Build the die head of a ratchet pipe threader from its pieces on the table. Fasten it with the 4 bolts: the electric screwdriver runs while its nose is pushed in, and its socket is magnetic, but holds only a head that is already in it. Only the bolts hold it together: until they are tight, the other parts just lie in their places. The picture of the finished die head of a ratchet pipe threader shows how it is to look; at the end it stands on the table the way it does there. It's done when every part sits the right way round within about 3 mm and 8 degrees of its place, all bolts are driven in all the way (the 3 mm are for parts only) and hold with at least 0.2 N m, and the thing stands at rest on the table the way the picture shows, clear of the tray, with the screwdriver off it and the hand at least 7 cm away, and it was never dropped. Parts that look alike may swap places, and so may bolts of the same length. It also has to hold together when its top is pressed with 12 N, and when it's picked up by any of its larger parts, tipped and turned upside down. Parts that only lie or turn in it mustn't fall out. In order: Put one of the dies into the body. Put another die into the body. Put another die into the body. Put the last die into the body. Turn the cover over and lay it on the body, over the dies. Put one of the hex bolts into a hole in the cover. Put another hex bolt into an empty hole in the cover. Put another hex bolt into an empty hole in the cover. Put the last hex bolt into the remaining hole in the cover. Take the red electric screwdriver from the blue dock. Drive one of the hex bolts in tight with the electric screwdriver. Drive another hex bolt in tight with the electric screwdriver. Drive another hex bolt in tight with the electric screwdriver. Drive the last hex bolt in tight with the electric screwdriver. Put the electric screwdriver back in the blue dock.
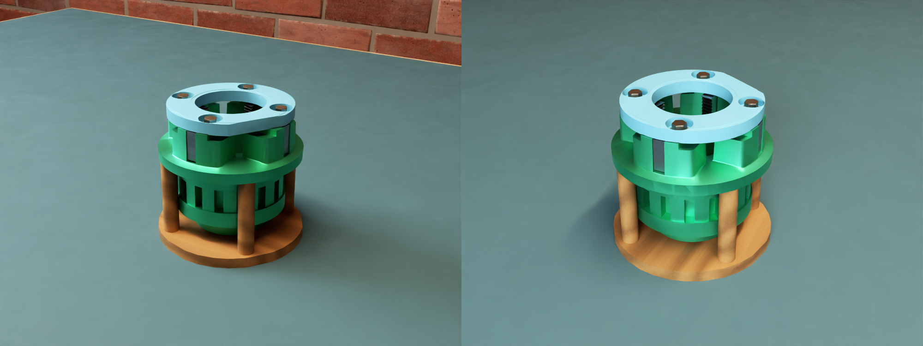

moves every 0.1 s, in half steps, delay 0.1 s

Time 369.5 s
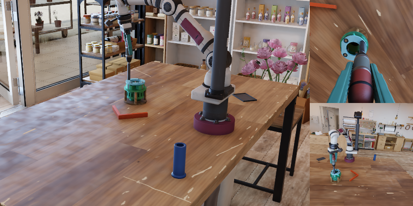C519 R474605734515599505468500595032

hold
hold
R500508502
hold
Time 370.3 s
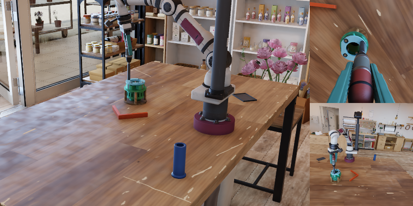C519 R474605734516599505468500595032

hold
R500512502
hold
R500512500
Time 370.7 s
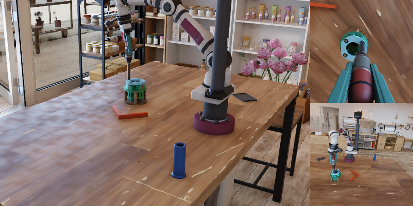C519 R474605734516599505468500595032

hold
R500512502
hold
R500512502
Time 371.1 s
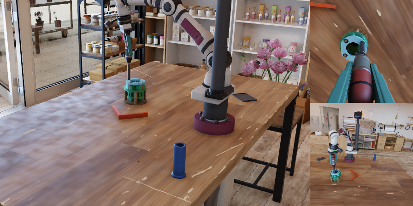C519 R474605734516599505468500595032

hold
R500514502
hold
hold
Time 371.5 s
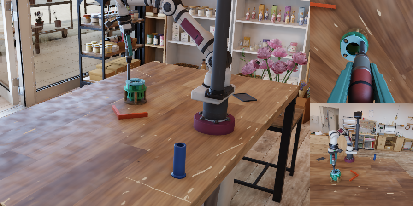C519 R474606734516599505468500595032

hold
hold
hold
hold
